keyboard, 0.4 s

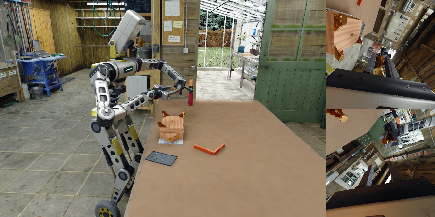R 57 356 1410, 70 1 71, -65 -39 65, 42. L 104 396 1525, -19 7 -98, 15 -98 -10, 27. Base. Camera 646, 0 32 95, 100 0 0

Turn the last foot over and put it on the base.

L> a7 r27 s63 i2 e24 j11 x27
